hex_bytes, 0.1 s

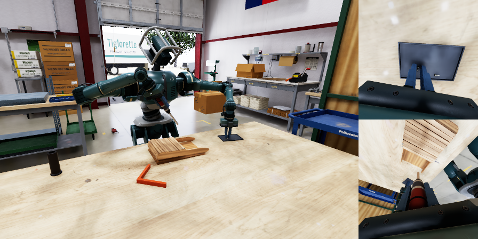R -79 237 992, 51 81 28, -80 33 49, 30. L 331 490 1187, 0 100 0, 100 0 4, 11. Base. Camera 512, 0 30 95, 100 -1 0

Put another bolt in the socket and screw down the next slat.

800800800800800800FFF7FE800818800800800E60800800800
